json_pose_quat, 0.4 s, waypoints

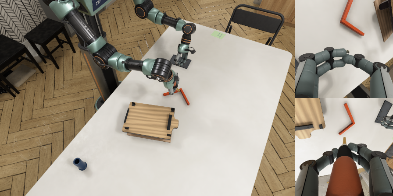R 600 -155 295, 9 43 -90, -33 86 38, 18, tips 0 -18 145, 12 16 146, -12 18 146. L 506 123 135, 3 -50 -86, -30 -83 47, 0, tips 0 6 128, 12 -4 130, -12 -4 130. Base. Camera 828 -720 1088, -32 45 -83, 86 52 -5
{"right": {"position": [0.600, -0.155, 0.295], "rotation": [0.081, -0.155, 0.962, 0.209], "gripper": 0.018, "thumb": [0.000, -0.018, 0.145], "index": [0.012, 0.016, 0.146], "middle": [-0.012, 0.018, 0.146]}, "left": {"position": [0.506, 0.123, 0.135], "rotation": [0.254, 0.955, -0.142, 0.055], "gripper": 0.000, "thumb": [0.000, 0.006, 0.128], "index": [0.012, -0.004, 0.130], "middle": [-0.012, -0.004, 0.130]}, "base": [0.000, 0.000, 0.000]}

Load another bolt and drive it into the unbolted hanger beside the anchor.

{"right": {"position": [0.567, -0.099, 0.275], "rotation": [0.112, -0.223, 0.928, 0.276], "gripper": 0.004, "thumb": [0.000, 0.014, 0.128], "index": [0.012, -0.008, 0.135], "middle": [-0.012, -0.009, 0.133]}, "left": {"position": [0.548, 0.039, 0.141], "rotation": [0.357, 0.890, -0.244, 0.145], "thumb": [0.000, 0.003, 0.127], "index": [0.012, -0.002, 0.129], "middle": [-0.012, -0.002, 0.129]}}
